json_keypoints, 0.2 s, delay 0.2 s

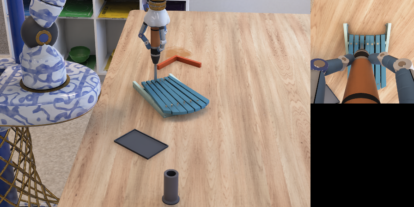R 399 268 183, -4 6 -100, 100 0 -4, 29, tips 0 -24 145, 20 9 145, -16 14 144. Base. Camera 531 -1468 903, -7 87 -48, 100 8 0
{"arm": {"points": [403.1, 260.6, 302.3, 374.5, 268.2, 183.4, 423.2, 268.2, 181.7], "thumb": [0.0, -23.7, 145.4], "index": [19.9, 8.9, 144.7], "middle": [-16.4, 14.2, 143.7]}, "base": [0.0, 0.0, 0.000]}

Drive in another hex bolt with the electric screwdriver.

{"arm": {"points": [403.0, 260.4, 303.5, 381.7, 268.1, 184.4, 415.8, 268.1, 183.2], "thumb": [0.0, -3.0, 135.5], "index": [-4.3, -3.7, 129.6], "middle": [4.4, -1.0, 129.7]}}
